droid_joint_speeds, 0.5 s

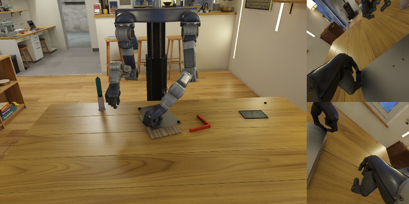R joints 23 -7 -9 120 2 -76 -6, 403 -261 112, 0 0 -100, 99 -15 0, 15, tips 17 26 107, 17 67 108, 6 44 74, -10 40 66, -22 39 60. L joints -10 44 -18 47 48 -67 -62, 563 -64 68, 2 -6 -100, -22 97 -6, 4, tips 17 -32 106, 18 -58 108, 7 -44 68, -10 -41 61, -21 -40 55. Torso joints 620. Base. Camera 1495 -88 677, -90 3 -44, 4 100 -2

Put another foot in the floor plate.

[0.00, 0.00, 0.00, 0.00, 0.00, 0.00, 0.00, 0.84, 0.000, 0.000, 0.000, 0.000, 0.000, 0.000, 0.000, 0.000, 0.000, 0.000, 0.000, 0.000, 0.000, 0.000, 0.000, -0.02, 0.04, 0.01, -0.10, 0.03, 0.00, -0.02, 0.99, 0.000, 0.000, 0.000, 0.000, 0.000, 0.000, 0.000, 0.000, 0.000, 0.000, 0.000, 0.000, 0.000, 0.000, 0.000, 0.000, 0.000, 0.000, 0.000]
